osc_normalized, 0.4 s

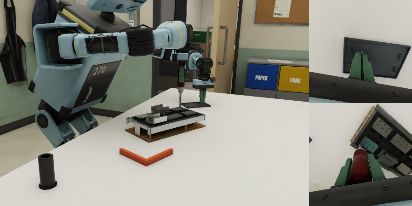R 466 77 200, 0 0 -100, 33 -94 0, 34. L 498 393 31, 0 0 -100, -80 -60 0, 2. Base. Camera 851 -1163 422, -37 89 -25, 92 39 2

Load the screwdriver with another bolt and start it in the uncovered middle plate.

[-0.003, -0.007, -0.001, 0.000, 0.000, 0.000, 0.99, 0.003, -0.008, 0.096, 0.000, 0.000, 0.000, 1.00, 0.000, 0.000, 0.000]
